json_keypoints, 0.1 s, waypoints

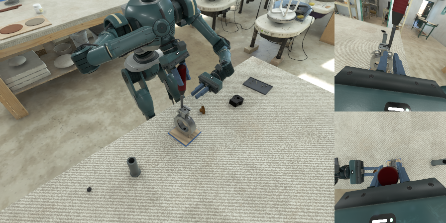R 498 -184 331, 49 8 -87, 16 -99 0, 35. L 486 -100 195, 0 -98 -21, -100 0 0, 16. Base. Camera 973 -618 836, -56 40 -73, 63 78 -5
{"right": {"points": [439.0, -193.7, 435.0, 493.9, -157.2, 331.1, 502.9, -211.3, 331.3]}, "left": {"points": [486.2, 17.5, 219.2, 467.8, -99.9, 194.5, 504.2, -100.0, 194.6]}, "base": [0.0, 0.0, 0.000]}

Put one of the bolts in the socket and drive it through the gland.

{"right": {"points": [441.1, -192.8, 427.7, 498.1, -173.5, 323.4, 501.2, -193.7, 323.4]}, "left": {"points": [486.8, 17.5, 217.4, 468.5, -100.2, 194.4, 504.9, -100.3, 194.4]}, "base": [0.0, 0.3, 0.000]}
